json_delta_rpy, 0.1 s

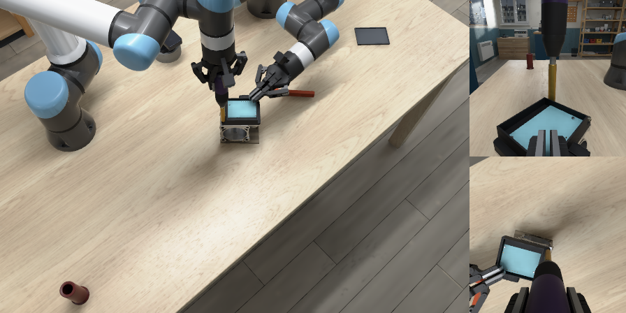R 401 -80 303, 3 0 -100, -42 -91 -1, 35. L 414 42 149, -2 -97 -24, -100 2 0, 4. Camera 916 -481 1163, -34 30 -89, 66 75 0

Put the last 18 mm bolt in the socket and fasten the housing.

{"right": {"position": {"x": -0.3, "y": -0.3, "z": -1.6}, "grip": 0.27}, "left": {"grip": 0.08}}
